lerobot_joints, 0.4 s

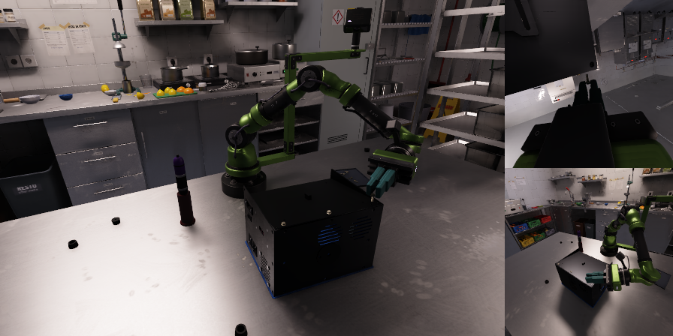R joints -39 47 -8 78 -105 109 -91, 509 92 217, 38 -90 -20, 92 39 1, 8. Camera 886 -369 524, -83 38 -42, 43 90 -3
{"j1.pos": -39.1, "j2.pos": 46.7, "j3.pos": -8.0, "j4.pos": 77.5, "j5.pos": -104.8, "j6.pos": 108.9, "j7.pos": -90.6, "grip.pos": 9}

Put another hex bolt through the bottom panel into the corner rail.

{"j1.pos": -39.0, "j2.pos": 47.4, "j3.pos": -7.8, "j4.pos": 77.7, "j5.pos": -104.7, "j6.pos": 108.6, "j7.pos": -89.6, "grip.pos": 0}
